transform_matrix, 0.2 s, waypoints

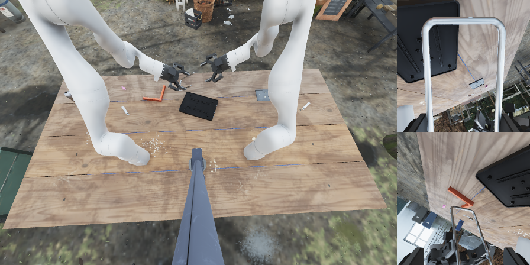R 501 -68 204, -1 86 -52, -87 -27 -43, 85. L 460 49 186, -1 -83 -56, 90 -26 36, 77. Camera -104 -3 800, 36 -2 -93, -5 -100 0
right matrix: 0.501 -0.865 -0.010 0.501 -0.442 -0.266 0.857 -0.068 -0.744 -0.425 -0.515 0.204; gripper: 0.085
left matrix: 0.442 0.897 -0.014 0.460 0.498 -0.258 -0.828 0.049 -0.746 0.359 -0.561 0.186; gripper: 0.077

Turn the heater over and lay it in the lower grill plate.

right matrix: 0.508 -0.861 -0.016 0.488 -0.585 -0.358 0.728 -0.097 -0.632 -0.361 -0.685 0.198
left matrix: 0.425 0.905 -0.011 0.446 0.644 -0.311 -0.699 0.028 -0.636 0.290 -0.715 0.169; gripper: 0.069
